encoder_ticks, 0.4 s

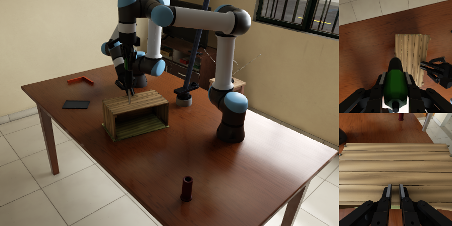R joints 15 -4 139 159 50 125, 390 -34 943, 14 70 -70, 98 -20 0, 14. L joints 22 4 79 83 90 10, 491 102 1160, 0 0 -100, -20 -98 0, 33. Camera 1224 1163 1638, -60 -63 -49, -74 67 4
2217,2006,3626,3861,2621,3469,14,2296,2092,2942,2991,3070,2166,33

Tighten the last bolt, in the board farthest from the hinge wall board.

2218,2009,3627,3863,2623,3469,14,2276,2194,2832,2987,3070,2146,23
